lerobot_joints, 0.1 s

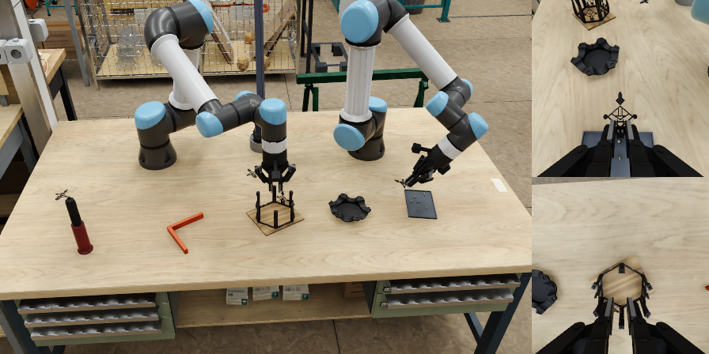R joints 34 17 98 115 89 36, 469 20 167, -1 3 -100, -3 -100 -3, 18. L joints -52 -1 129 96 72 23, 389 499 101, -7 -58 -81, -99 16 -4, 13. Camera 1720 -78 1168, -79 4 -61, 6 100 -1
{"right_j1.pos": 33.9, "right_j2.pos": 17.1, "right_j3.pos": 97.5, "right_j4.pos": 115.5, "right_j5.pos": 89.2, "right_j6.pos": 35.9, "right_grip.pos": 21, "left_j1.pos": -51.7, "left_j2.pos": -1.2, "left_j3.pos": 129.1, "left_j4.pos": 96.5, "left_j5.pos": 71.9, "left_j6.pos": 23.1, "left_grip.pos": 15}

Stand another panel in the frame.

{"right_j1.pos": 32.7, "right_j2.pos": 16.7, "right_j3.pos": 98.4, "right_j4.pos": 118.2, "right_j5.pos": 85.2, "right_j6.pos": 34.8, "right_grip.pos": 21, "left_j1.pos": -46.6, "left_j2.pos": -1.5, "left_j3.pos": 129.1, "left_j4.pos": 94.9, "left_j5.pos": 66.0, "left_j6.pos": 28.1, "left_grip.pos": 12}
